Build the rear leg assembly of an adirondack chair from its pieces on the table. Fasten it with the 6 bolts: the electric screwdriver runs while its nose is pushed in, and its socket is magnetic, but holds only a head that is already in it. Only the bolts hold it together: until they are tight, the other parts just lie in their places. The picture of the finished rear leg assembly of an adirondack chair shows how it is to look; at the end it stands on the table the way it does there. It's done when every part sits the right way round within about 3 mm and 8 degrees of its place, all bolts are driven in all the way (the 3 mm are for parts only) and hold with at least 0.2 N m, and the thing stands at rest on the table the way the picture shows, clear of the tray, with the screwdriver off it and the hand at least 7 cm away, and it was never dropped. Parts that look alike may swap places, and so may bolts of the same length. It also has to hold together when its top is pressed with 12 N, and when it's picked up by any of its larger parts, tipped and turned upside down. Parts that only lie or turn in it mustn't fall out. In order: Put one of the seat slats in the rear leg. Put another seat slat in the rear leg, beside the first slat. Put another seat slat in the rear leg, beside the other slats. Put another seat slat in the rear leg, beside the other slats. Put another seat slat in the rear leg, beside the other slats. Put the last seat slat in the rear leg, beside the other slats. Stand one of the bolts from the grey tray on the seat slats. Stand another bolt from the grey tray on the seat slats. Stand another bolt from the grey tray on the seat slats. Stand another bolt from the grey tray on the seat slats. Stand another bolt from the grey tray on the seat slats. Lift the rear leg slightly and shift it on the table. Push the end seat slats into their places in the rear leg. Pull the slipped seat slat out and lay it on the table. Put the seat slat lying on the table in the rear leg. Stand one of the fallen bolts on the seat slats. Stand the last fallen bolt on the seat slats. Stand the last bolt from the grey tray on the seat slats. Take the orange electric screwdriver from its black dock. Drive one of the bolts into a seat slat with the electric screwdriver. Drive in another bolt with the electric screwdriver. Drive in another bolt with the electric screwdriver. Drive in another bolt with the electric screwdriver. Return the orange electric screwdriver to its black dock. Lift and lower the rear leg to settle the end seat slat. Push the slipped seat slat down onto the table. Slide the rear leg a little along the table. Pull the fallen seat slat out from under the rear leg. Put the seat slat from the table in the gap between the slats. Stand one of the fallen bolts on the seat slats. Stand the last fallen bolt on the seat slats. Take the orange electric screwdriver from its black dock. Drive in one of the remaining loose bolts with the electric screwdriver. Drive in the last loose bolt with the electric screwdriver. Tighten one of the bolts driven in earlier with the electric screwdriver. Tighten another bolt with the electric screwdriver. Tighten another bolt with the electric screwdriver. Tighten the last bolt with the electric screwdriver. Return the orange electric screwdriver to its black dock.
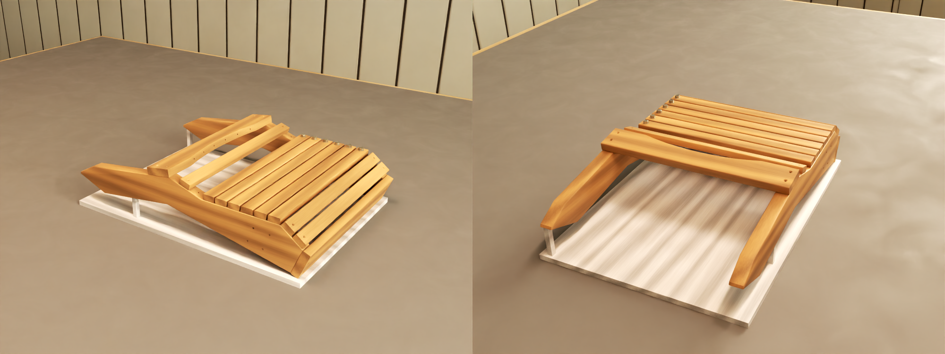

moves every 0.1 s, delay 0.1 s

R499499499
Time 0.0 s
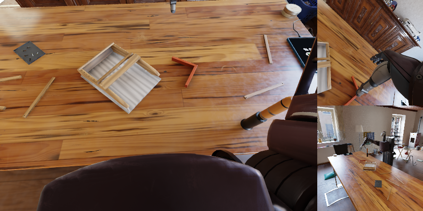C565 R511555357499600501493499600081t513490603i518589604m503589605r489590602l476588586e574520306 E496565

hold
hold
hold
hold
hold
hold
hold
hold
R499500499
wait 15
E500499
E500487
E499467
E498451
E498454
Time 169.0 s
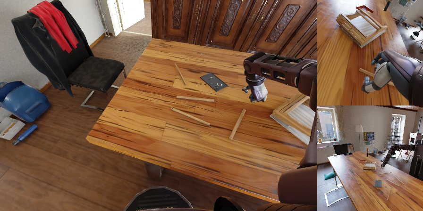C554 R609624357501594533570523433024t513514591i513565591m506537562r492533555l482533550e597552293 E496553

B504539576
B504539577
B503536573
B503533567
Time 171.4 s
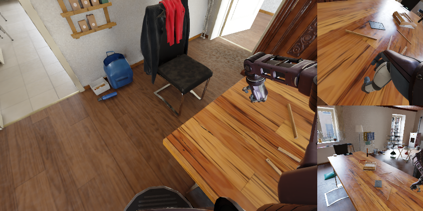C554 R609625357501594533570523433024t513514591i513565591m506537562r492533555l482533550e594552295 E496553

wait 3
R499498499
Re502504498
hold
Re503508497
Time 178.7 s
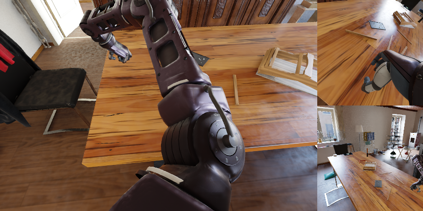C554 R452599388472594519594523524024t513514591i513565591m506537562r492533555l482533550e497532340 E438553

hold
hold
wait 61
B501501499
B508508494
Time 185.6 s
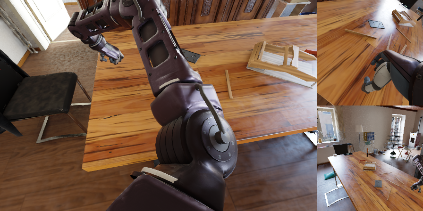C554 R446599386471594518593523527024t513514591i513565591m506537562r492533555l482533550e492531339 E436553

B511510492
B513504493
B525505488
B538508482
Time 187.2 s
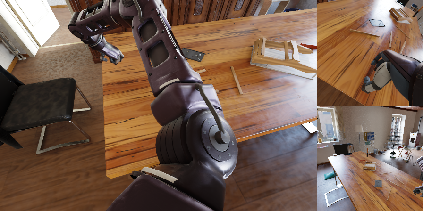C554 R446599386472594518593523527024t513514591i513565591m506537562r492533555l482533550e493532340 E436553

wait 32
R500500499
R499502500500498500500
R498507501499495501500e502509503
R497512503498492501500e505516505
R497517506498489502500e507522507
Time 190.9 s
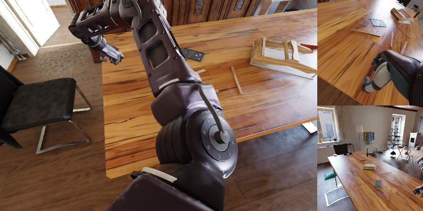C554 R446600387471594517593523530024t513514591i513565591m506537562r492533555l482533550e493533340 E436553

R499521509498487502500e510526508
R503523513499486502500e514529508
R510523519501485502500e518531508
R518521525502486501500e522532506
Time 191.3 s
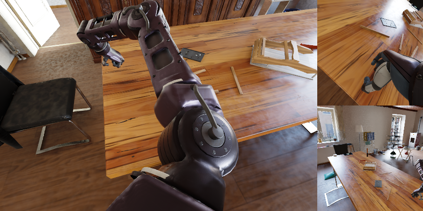C554 R445608390467594508586526544024t513514591i513565591m506537562r492533555l482533550e497543343 E436553

R527519530504486500500e526532505
R537513535506488498500e529527504
R547509538508490496500e531524503
R555502540509492494500e532520501
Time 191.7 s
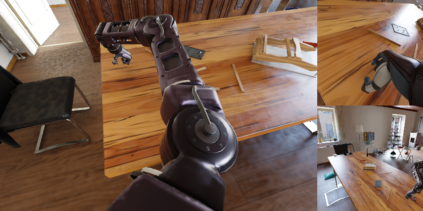C554 R455611401466594506576524560024t513514591i513565591m506537562r492533555l482533550e506549345 E436553

R560497539509493492500
R561491535509494490500e528510498
R558488530509496489500
R553487525508497490500
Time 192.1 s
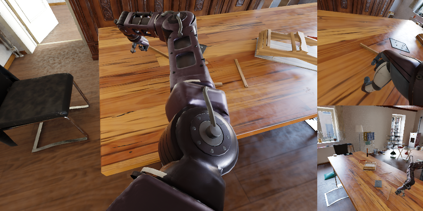C554 R477603417475596514571509569024t513514591i513565591m506537562r492533555l482533550e518547345 E436553

R543486519507498491500
R532489513505499493500
R519493507503500495500
R508496503
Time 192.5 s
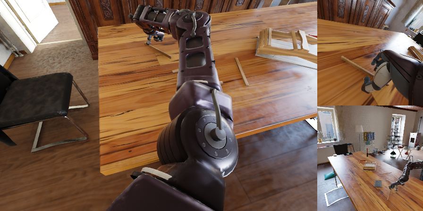C554 R495597425486597521569494572024t513514591i513565591m506537562r492533555l482533550e526547345 E436553

hold
hold
R500500498
hold
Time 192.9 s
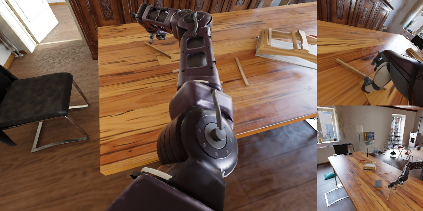C554 R498596427488597522569492572024t513514591i513565591m506537562r492533555l482533550e526547345 E436553

hold
R500500499
Re498493500
Re497488501
Re496485501
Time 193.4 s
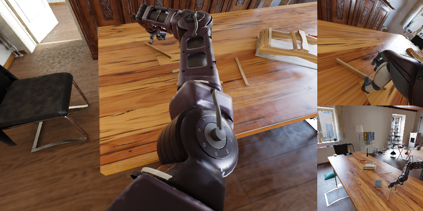C554 R498597426488597522569492572024t513514591i513565591m506537562r492533555l482533550e526547345 E436553

Re495486501
Re495486501
Re495486501
Re495488501
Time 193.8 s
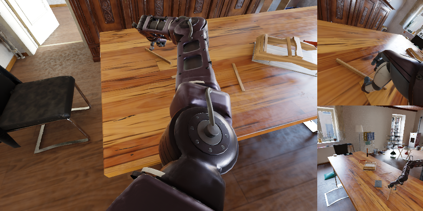C554 R498606426488597523569492572024t513514591i513565591m506537562r492533555l482533550e525550345 E436553

R499498498
Re497494500
R500498499
hold
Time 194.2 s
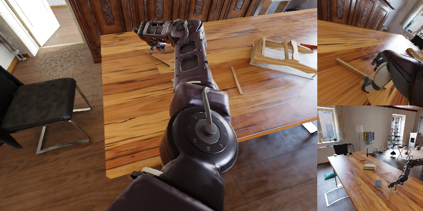C554 R498611426488597522569492572024t513514591i513565591m506537562r492533555l482533550e523551345 E436553

hold
hold
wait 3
R500501498t500502500i500498500
R500503498t501505499i501495499m500500498r500501498l500500499
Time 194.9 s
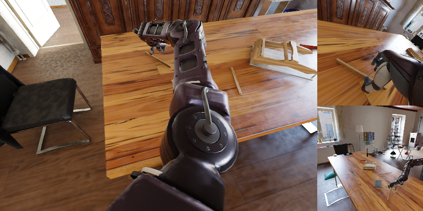C554 R498612426488597522569492572024t513514591i513565591m506537562r492533555l482533550e523552345 E436553

R500507498501500500500t501508498i501493498m500500497r500500497l501500498
R499513499t500499500i500501501m500500501r500500501l500500501
R499517499i499503501r500500502
R499518498r500500502
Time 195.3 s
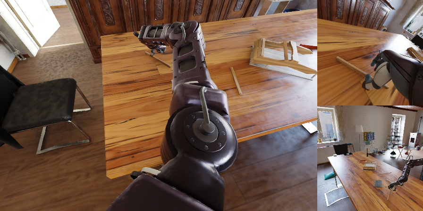C554 R498616426488596523569492572018t514519590i514561591m506537561r492534554l482533549e522553345 E436553

R500514498
R500508498
R500503498
hold
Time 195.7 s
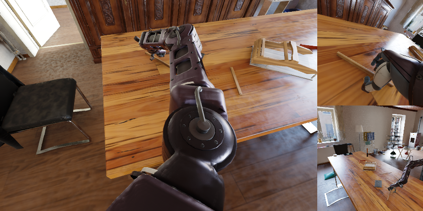C554 R497621426488596523569492572022t513515590i513563591m506537563r492534555l482533550e520555345 E436553

hold
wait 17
R500501500500500501500
R501503501499500502500
R501508503498500503500
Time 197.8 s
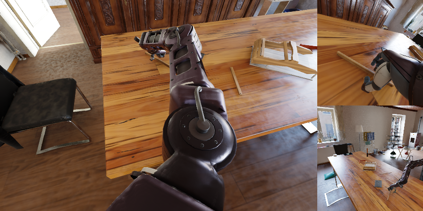C554 R497621426487596523569492572023t513515590i513563591m506537563r492534555l482533550e520555345 E436553

R501512505496500504500
R500513504
R499512501
R498508497500500500500
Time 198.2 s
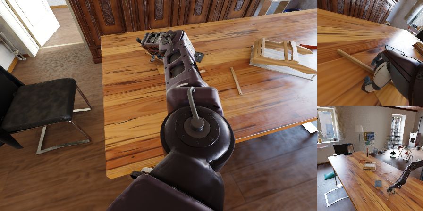C554 R498626428483597519570498572023t513515590i513563591m506537563r492534555l482533550e515559345 E436553

R497503495
R496500494
R496499495
R497498496
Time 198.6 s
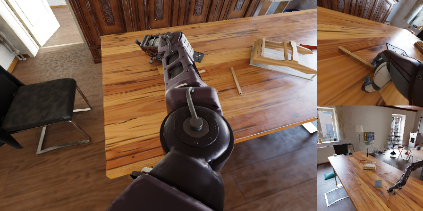C554 R496628427483597519569498572023t513515590i513563591m506537563r492534555l482533550e515560345 E436553

R499496497t500502500i500498500
R502493500501500499500t501504500i501495500
R505492503503501497500t501504500
R505493503504501496500t501504500i501495500
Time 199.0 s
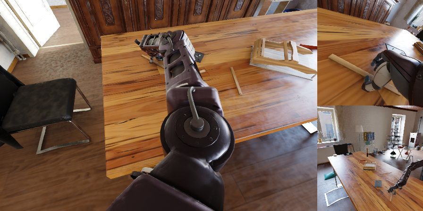C554 R496626427484597520570497572019t514517590i514560591m506537563r492534555l482533550e515559345 E436553

R504495501503501497500
R503497500502501498500t500502500
R502498499
Rt500503498i501495498m500500499r500500499l500500499
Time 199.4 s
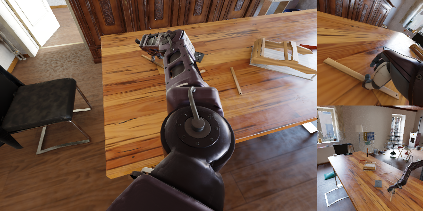C554 R498625428488596524570492571014t514521591i515557591m506537563r492534555l482533550e515559345 E436553

Rt501510496i502489495m500500497r500500497l500500498
Rt500499500i499501500m499500500r500500499l500500499
Rt500498501i499505502r500500501l500500501
Rm500500502
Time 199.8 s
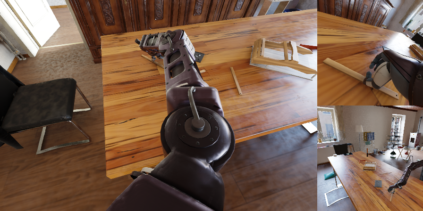C554 R498625428488596524570491570007t514525589i515552589m505537561r492534554l482533549e515559345 E436553

Rt500498501
hold
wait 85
R499500497500499500500
R497501495
